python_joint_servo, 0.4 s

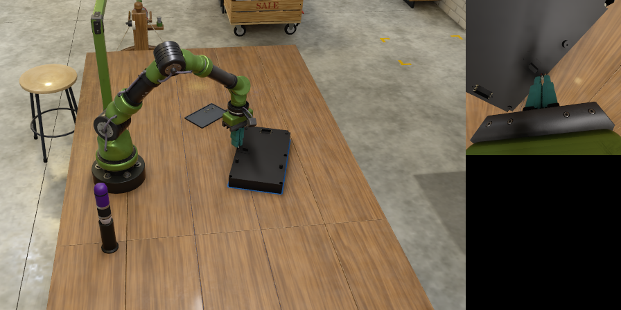R joints 28 35 48 109 -49 60 -102, 396 64 826, 0 0 -100, -85 -53 0, 6. Camera 143 -1389 1902, 13 78 -61, 99 -14 3
arm.servo_j([0.496, 0.609, 0.835, 1.895, -0.857, 1.048, -1.787])
arm.gripper.move(0.006)

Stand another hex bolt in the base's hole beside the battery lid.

arm.servo_j([0.494, 0.617, 0.829, 1.893, -0.862, 1.043, -1.786])
arm.gripper.move(0.000)
